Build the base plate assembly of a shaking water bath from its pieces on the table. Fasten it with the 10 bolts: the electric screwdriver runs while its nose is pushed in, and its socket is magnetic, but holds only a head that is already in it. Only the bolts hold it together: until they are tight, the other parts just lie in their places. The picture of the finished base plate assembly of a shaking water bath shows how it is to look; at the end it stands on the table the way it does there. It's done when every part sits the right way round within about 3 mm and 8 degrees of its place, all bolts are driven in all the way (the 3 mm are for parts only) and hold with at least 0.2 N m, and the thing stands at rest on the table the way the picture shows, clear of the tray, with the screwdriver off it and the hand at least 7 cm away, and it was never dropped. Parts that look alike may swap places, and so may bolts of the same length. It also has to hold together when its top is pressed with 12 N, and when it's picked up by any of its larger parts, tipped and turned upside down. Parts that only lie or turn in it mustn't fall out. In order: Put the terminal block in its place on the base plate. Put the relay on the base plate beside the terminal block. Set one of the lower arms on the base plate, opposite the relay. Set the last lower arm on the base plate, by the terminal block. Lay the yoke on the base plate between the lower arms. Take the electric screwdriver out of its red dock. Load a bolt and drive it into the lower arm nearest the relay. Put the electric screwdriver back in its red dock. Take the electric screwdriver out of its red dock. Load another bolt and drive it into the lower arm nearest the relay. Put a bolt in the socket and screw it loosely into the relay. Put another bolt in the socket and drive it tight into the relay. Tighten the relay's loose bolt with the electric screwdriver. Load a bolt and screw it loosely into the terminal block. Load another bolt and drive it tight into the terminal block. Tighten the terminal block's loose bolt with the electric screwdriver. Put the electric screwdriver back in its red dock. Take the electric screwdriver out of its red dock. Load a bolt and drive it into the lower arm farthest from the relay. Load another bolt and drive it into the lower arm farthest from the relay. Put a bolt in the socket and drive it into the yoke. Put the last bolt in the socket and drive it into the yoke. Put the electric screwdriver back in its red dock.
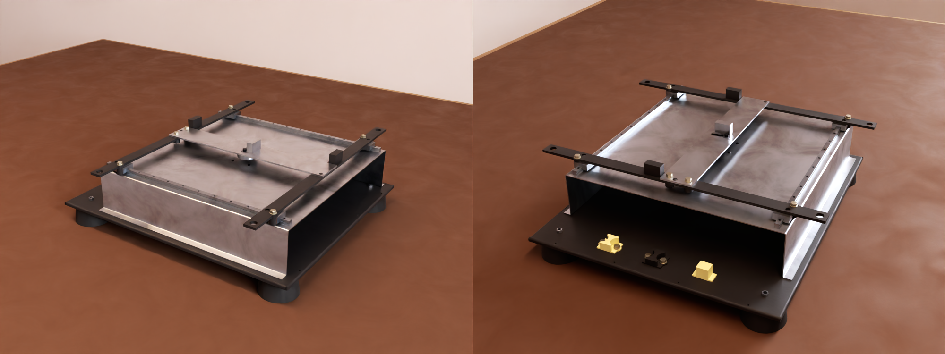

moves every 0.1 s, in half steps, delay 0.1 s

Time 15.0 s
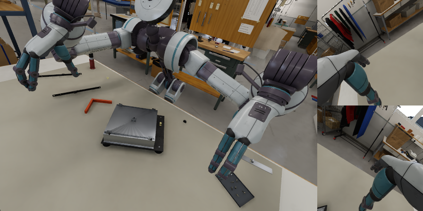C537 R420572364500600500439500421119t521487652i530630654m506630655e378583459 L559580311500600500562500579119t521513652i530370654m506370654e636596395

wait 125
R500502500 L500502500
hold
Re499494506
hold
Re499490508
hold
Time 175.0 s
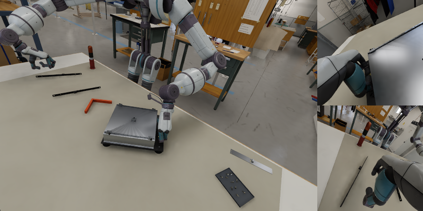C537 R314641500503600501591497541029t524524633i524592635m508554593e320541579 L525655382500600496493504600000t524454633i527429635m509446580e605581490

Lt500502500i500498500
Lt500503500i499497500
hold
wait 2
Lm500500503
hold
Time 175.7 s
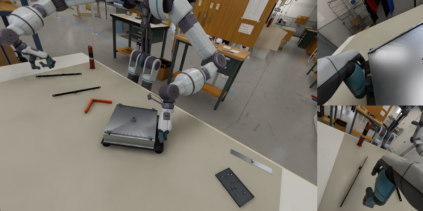C537 R314641500503600501591497541029t524524633i524592635m508554593e320541579 L525656382500600496493504600001t524458633i527425635m509446581e605581490

Lm500500502
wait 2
Lm500500504
L500498500t500501500m500500505
L500488500m500500506
L501476502m500499505
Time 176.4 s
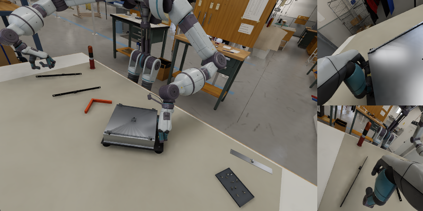C537 R314641500503600501591497541029t524524633i524592635m508554593e320541579 L525655382500600496493504600002t524458633i527425635m509446586e605581490

L509462508
L520456512m500499503
L523462512i500499501
L519476511e521474507
L509488505
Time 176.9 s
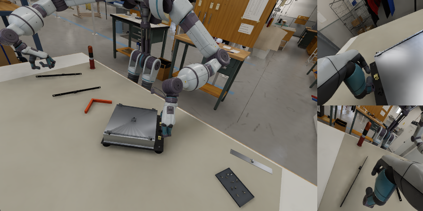C537 R314641500503600501591497541029t524524633i524592635m508554593e320541579 L528646384500600496493504600003t524459633i527425635m509445592e610575492

hold
hold
hold
hold
hold
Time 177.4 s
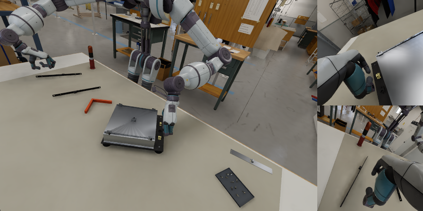C537 R314641500503600502591497541029t524524633i524592635m508554593e320541578 L530645384500600496493504600003t524459633i527424636m509445593e612573492

hold
hold
hold
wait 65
Le490522516
Le475550533
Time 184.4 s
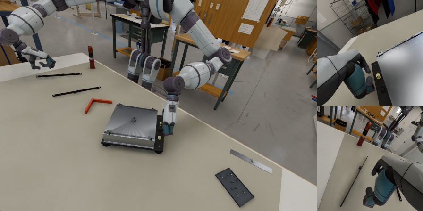C537 R314641500503600501591497541029t524524633i524592635m508554593e320541578 L530644384501600496493504600003t524459633i527424636m509445593e612573492

Le466562540
Le460564543
Le456562541
Le452562539
Le449560539
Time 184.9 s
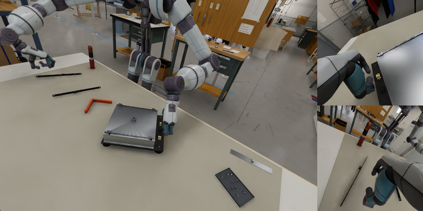C537 R314640500503600501591497541029t524524633i524592635m508554593e320540579 L530644385500600496493504600003t524459633i527424636m509445593e603589502

Le444558535
Le441554532
Le438552532
Le436552529
Le433548525
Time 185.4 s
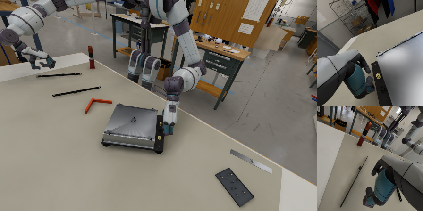C537 R314641500503600501591497541029t524524633i524592635m508554593e320541579 L530644385500600496493504600003t524459633i527424636m509445593e587604511

Le431546522
Le427542520
Le425538519
Le423536516
Le420534513
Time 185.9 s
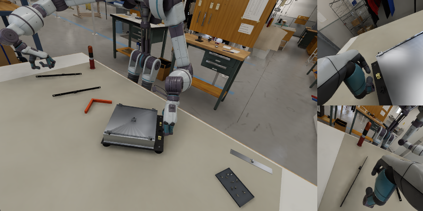C537 R314640500503600501591497541029t524524633i524592635m508554593e320541579 L530644385500600496493504600003t524459633i527424636m509445593e568616518

L500502500e439524508
hold
hold
hold
hold
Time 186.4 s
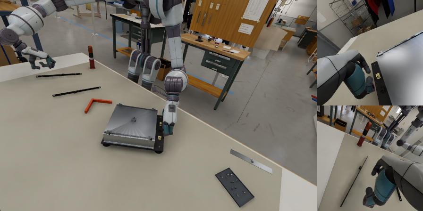C537 R314641500503600501591497541029t524524633i524592635m508554593e320541579 L530645385500600496493504600003t524459633i527424636m509445593e556621520

hold
hold
L502500499
L512494498500504500500
L525486496500510500500
L542476489501516502500
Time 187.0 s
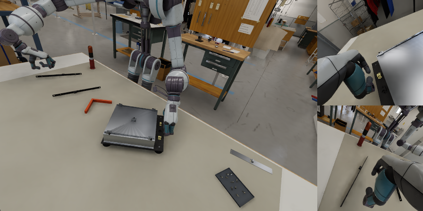C537 R314641500503600501591497541029t524524633i524592635m508554593e320541579 L531644384500600496495504600003t524459633i527424636m509445593e558620519

L559470484503522500500
L573462480503528500500
L584456476503532500500
L591452476503532500500e589444470
L589454477503532500500
